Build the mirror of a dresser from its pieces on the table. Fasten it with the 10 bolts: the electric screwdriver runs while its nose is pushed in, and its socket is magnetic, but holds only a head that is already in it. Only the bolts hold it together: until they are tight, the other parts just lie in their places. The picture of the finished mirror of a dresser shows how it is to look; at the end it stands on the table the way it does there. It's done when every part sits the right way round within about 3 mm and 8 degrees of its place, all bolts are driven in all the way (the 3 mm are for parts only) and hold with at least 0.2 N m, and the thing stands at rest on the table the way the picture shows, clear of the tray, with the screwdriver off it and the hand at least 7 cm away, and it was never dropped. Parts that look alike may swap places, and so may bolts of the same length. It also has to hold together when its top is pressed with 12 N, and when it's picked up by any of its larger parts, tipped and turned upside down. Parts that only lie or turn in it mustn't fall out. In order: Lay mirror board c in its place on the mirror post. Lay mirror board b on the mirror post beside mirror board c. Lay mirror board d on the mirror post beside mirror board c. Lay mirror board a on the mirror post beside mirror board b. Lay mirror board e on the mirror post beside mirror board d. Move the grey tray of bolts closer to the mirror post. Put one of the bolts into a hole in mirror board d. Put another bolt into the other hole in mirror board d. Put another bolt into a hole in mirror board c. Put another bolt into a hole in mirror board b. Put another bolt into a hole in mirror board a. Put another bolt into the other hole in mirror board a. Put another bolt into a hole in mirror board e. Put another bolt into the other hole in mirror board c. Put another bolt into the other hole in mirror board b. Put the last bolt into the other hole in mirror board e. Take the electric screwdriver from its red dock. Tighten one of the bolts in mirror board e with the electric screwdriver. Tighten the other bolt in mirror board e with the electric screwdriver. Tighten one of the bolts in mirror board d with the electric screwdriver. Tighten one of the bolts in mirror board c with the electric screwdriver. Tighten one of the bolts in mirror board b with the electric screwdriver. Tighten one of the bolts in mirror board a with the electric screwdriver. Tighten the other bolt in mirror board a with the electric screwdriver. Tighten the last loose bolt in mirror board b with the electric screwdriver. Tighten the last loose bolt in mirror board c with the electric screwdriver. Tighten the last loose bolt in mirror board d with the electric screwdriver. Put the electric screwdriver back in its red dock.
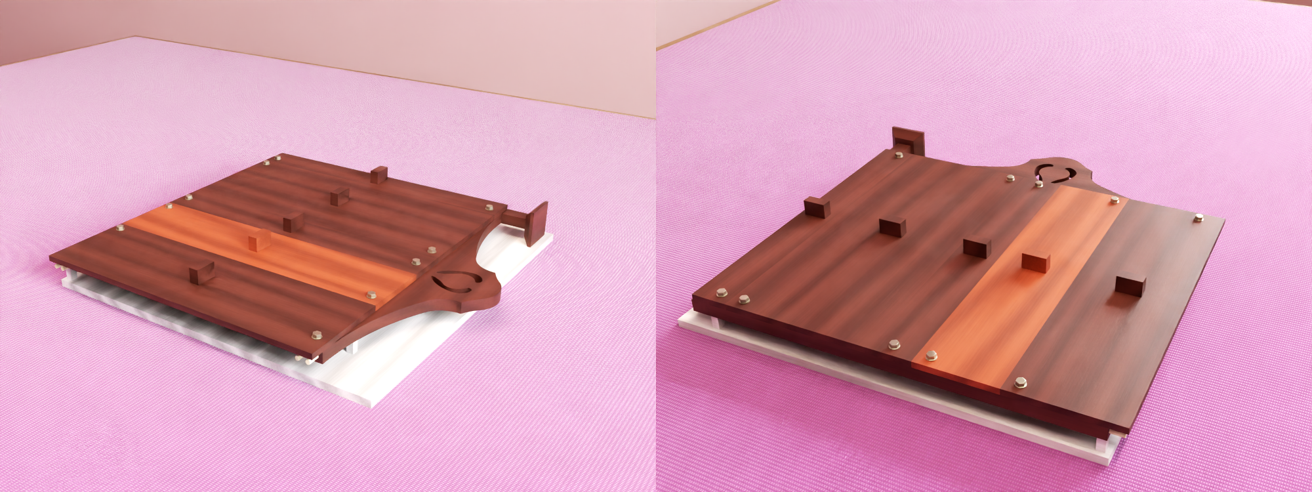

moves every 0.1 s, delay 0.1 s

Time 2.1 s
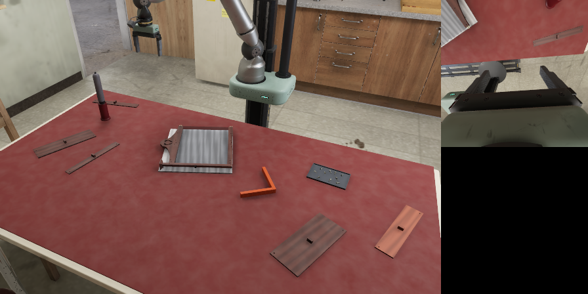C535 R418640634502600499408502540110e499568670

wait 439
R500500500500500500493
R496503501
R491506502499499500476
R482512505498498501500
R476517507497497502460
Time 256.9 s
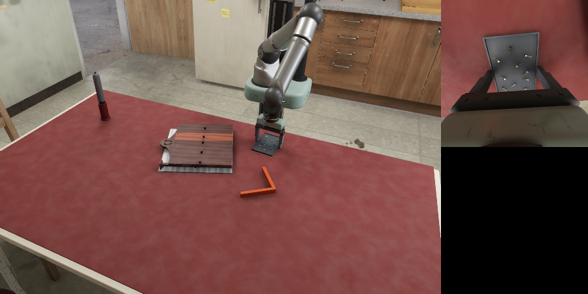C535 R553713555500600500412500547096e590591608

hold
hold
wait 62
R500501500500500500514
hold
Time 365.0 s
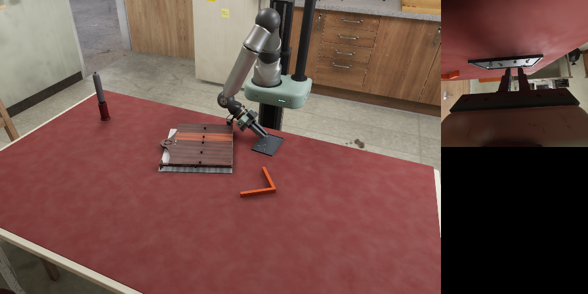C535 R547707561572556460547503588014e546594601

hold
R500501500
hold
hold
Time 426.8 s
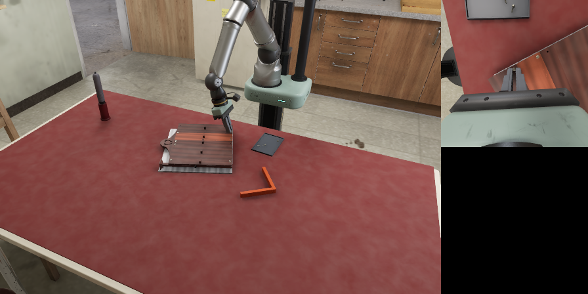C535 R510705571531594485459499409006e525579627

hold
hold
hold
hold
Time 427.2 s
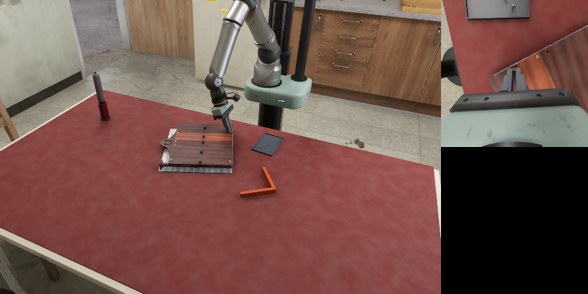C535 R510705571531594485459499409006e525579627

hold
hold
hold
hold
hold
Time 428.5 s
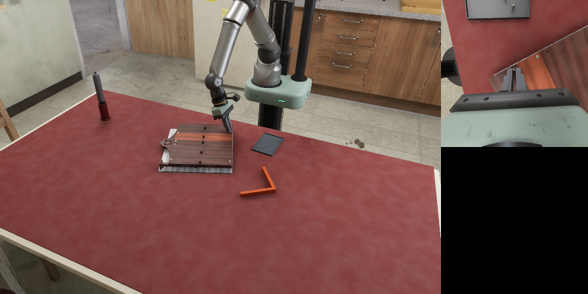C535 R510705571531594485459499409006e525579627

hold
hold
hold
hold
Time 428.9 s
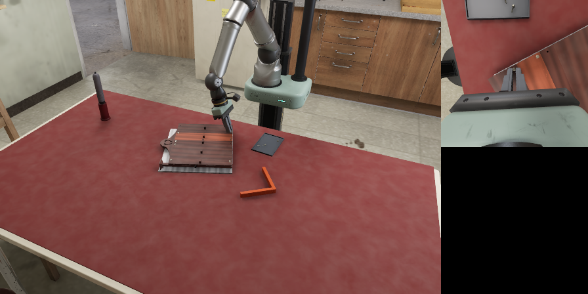C535 R510705571531594485459499409006e525579627

hold
hold
hold
hold
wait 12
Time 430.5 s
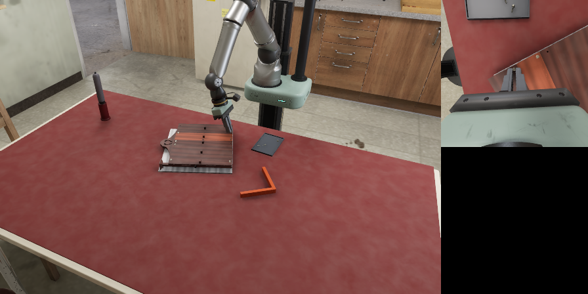C535 R510705571531594485459499409006e525579627

hold
hold
hold
hold
hold
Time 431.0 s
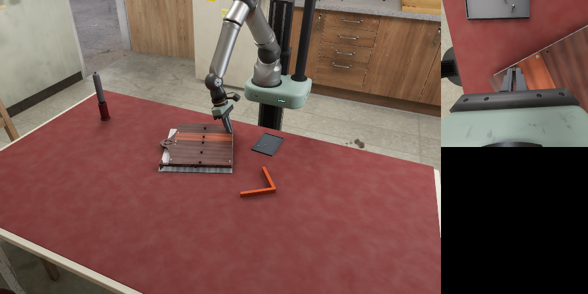C535 R510705571531594485459499409006e525579627

hold
hold
hold
hold
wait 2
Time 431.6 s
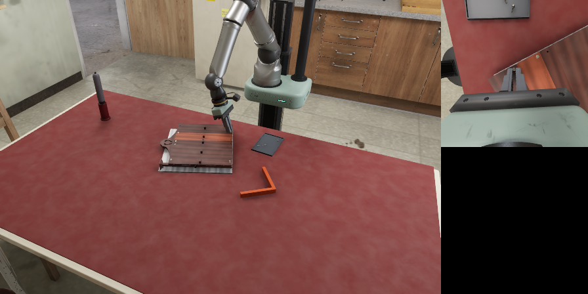C535 R510705571531594485459499409006e525579627

hold
hold
R500500500500500500515
R500500500500500500505
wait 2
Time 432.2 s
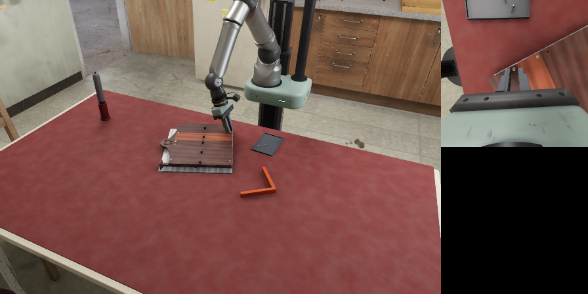C535 R510705571530594485459499409011e525579627

hold
R500497500
R501493500
R502490499501499502500
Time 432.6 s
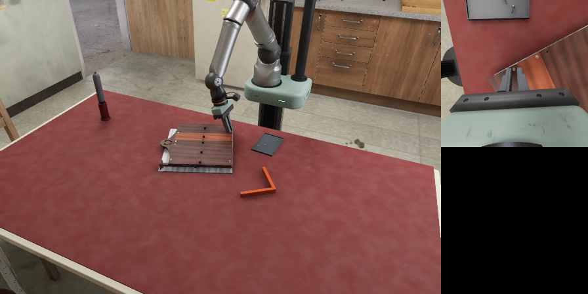C535 R510704571531594485459499409011e525579627

R504489498502499505500
R509489497504498509500
R513491495506497512504
R515494493506496514500
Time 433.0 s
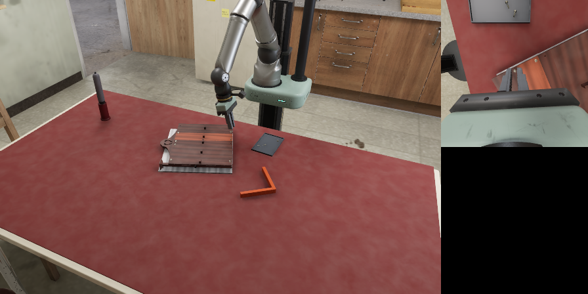C535 R513699570521597490461499408011e532576627

R516497493506495516500
R517499493507495517497
R518500492507496517500
R517501492506496517500
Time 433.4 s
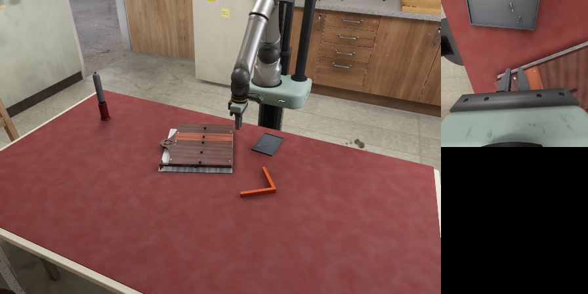C535 R520698567497600501468500405012e548574623

R518502493505495517500
R518502493505495517500
R517502492505495518500
R517503492505495518500
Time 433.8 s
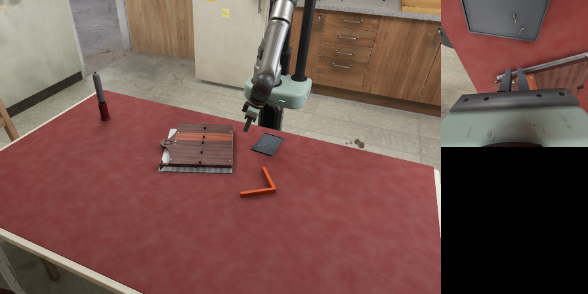C535 R527698563471595508475501403012e565577617

R518504493504495518505e547518489
R518504494504495518500
R519504494504495518500
R519505494503496517497
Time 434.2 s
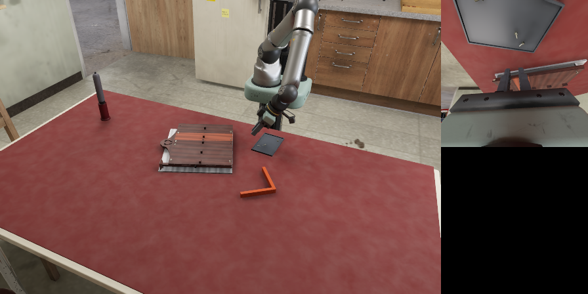C535 R535700560446583511482502402017e585584612

R519507493503496517500
R517509494502495517500
R516511494502495516500
R513511495502496513500
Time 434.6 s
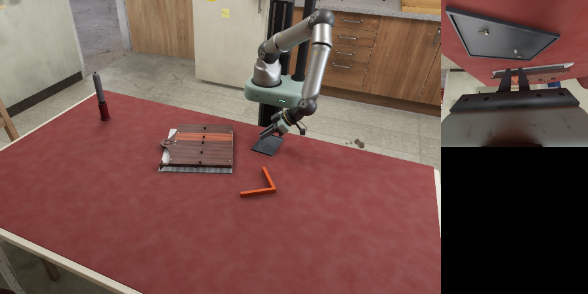C535 R543703557425566510489502401014e603596610

R508511495501498509500
R504508497500499505500e513517498
R501506499
hold
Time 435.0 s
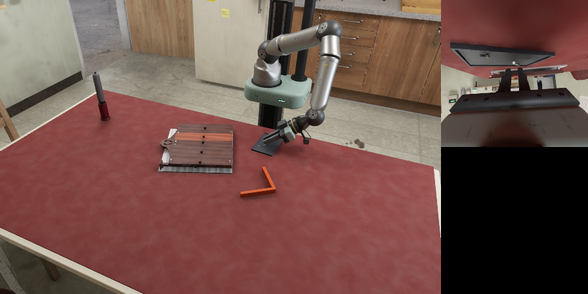C535 R546707556418556508492503400014e613607608

R500501500
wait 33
R500501500
R500503500
R500504500500501500500
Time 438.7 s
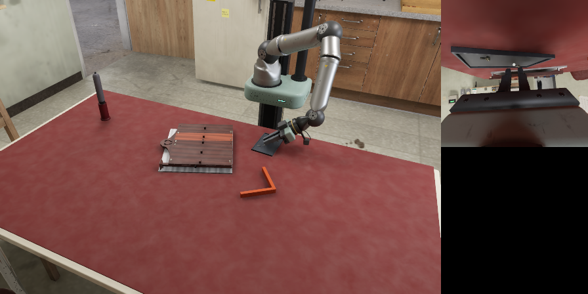C535 R546708556418556508492502400014e613608608

R500504500
R500505500500501500500
R501504500
R501503500
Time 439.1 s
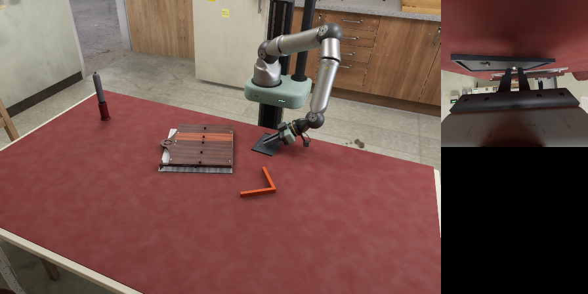C535 R546710556418556510490502401014e613610607

hold
hold
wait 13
R500500500500500500486
hold
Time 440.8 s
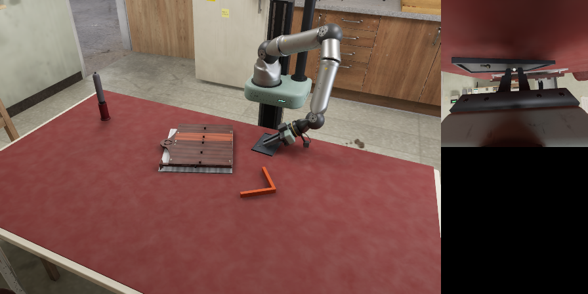C535 R546711556418556510490502401014e613610607

hold
hold
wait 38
R500498500500500499500
R500496500500500497500
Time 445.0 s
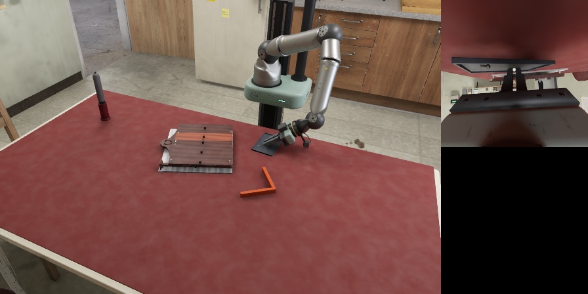C535 R546710556418556509490503401006e613610607

R498493499500501494500
R495489499499501492500
R491486499499501488500
R489486498498502485500
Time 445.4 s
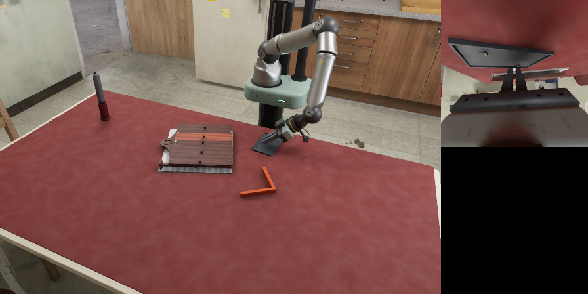C535 R545707555424565510490503401006e609604607

R484488497498504483500
R482489497498504482500
R481491497497504482500
R481492498497504482500
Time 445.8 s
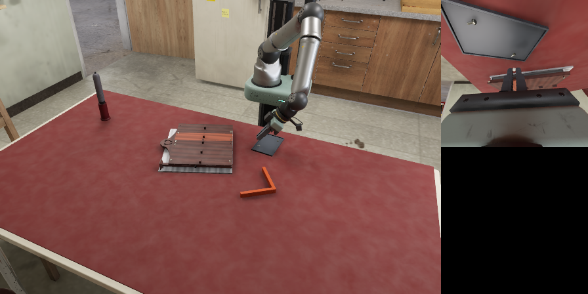C535 R538701554444582510485502401006e591590609

R481494497497504482500
R480495497497505482500
R480496497496505482500
R481496497496504482500
